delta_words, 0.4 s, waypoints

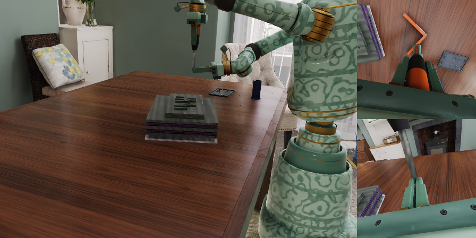R 84 248 1452, -99 12 3, 3 0 100, 2. L 77 125 1452, 0 100 0, 36 0 93, 30. Base. Camera 391, 1 31 95, 100 -4 0

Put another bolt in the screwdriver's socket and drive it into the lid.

R up 8 tipaway 0 close 2 L right 0 tipaway 0 close 30 B500500500
